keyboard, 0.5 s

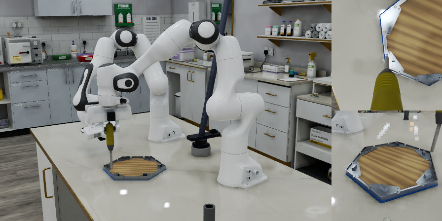R -311 604 1971, 61 32 -72, -77 3 -64, 2. L -259 477 1686, 0 100 1, 93 0 37, 34. Camera 707, 0 23 97, 100 2 0

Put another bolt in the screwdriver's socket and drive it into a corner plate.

R> d5 r2 s16 k3 x1 L> x7
